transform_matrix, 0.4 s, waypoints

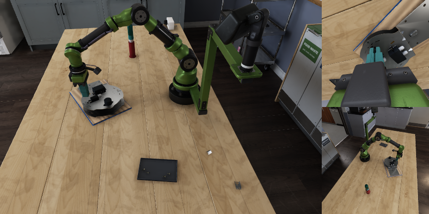R 495 54 102, -2 0 -100, -8 -100 0, 6. Camera 250 957 765, -9 -75 -65, -99 13 0
matrix: 0.996 -0.082 -0.019 0.495 -0.082 -0.997 0.001 0.054 -0.019 0.001 -1.000 0.102; gripper: 0.006

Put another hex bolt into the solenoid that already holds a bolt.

matrix: 0.997 -0.071 -0.031 0.497 -0.071 -0.997 -0.003 0.053 -0.031 0.005 -1.000 0.098; gripper: 0.000
